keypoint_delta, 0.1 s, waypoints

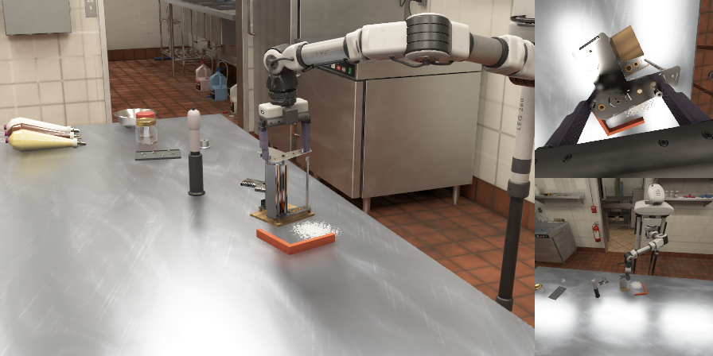R 42 469 1704, 5 100 4, 90 -7 43, 99. Base. Camera 648, 0 30 95, 100 1 0

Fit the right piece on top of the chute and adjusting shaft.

R501501500509499504491501496 B500500500
